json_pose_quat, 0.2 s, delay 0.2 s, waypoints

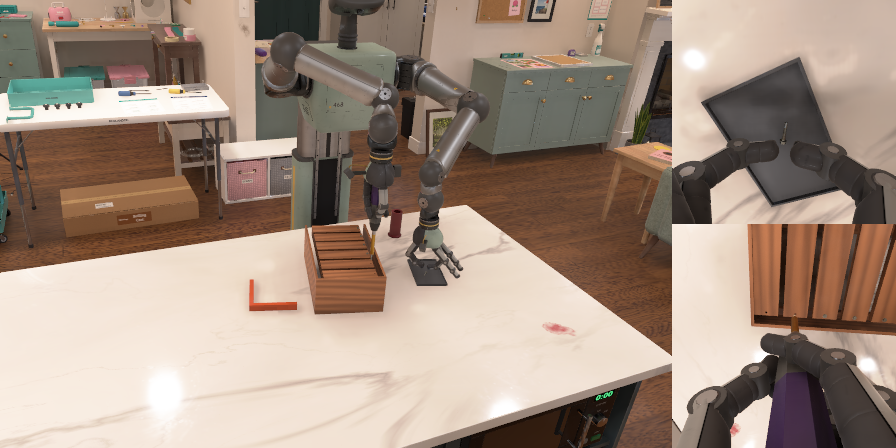R 622 -137 1039, 5 0 -100, -99 12 -5, 23, tips 0 -10 144, 23 -9 141, 0 31 146, -23 -9 141. L 567 82 789, 4 5 -100, -72 -69 -6, 8, tips 0 14 128, 23 -102 129, 0 -12 130, -23 -102 129. Base. Camera 1864 -816 1729, -81 36 -46, 38 92 5
{"right": {"position": [0.622, -0.137, 1.039], "rotation": [0.019, -0.662, 0.749, -0.015], "gripper": 0.023, "thumb": [0.000, -0.010, 0.144], "index": [0.023, -0.009, 0.141], "middle": [0.000, 0.031, 0.146], "ring": [-0.023, -0.009, 0.141]}, "left": {"position": [0.567, 0.082, 0.789], "rotation": [0.029, -0.921, 0.389, -0.009], "gripper": 0.008, "thumb": [0.000, 0.014, 0.128], "index": [0.023, -0.102, 0.129], "middle": [0.000, -0.012, 0.130], "ring": [-0.023, -0.102, 0.129]}, "base": [0.000, 0.000, 0.000]}

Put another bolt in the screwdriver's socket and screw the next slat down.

{"right": {"position": [0.620, -0.136, 1.037], "gripper": 0.008, "thumb": [0.000, 0.014, 0.129], "middle": [0.000, -0.004, 0.132]}, "left": {"position": [0.567, 0.083, 0.790], "rotation": [0.027, -0.921, 0.388, -0.009], "gripper": 0.009, "thumb": [0.000, 0.015, 0.128], "index": [0.023, -0.102, 0.130], "ring": [-0.023, -0.102, 0.130]}}
